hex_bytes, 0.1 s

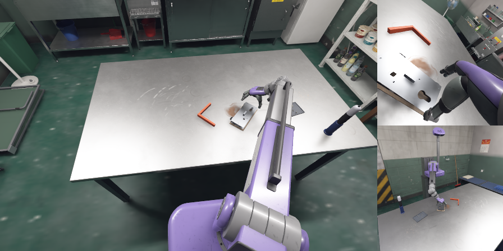R 391 827 754, 0 100 0, -80 0 60, 93, tips 15 -10 122, 24 103 119, 6 105 123, -9 31 78, -18 32 70. Base. Head -6 55. Camera 894, 0 82 57, 100 0 0

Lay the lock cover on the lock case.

7FD801858800800800000800800800800800800800800800800800800800800800800800800800800
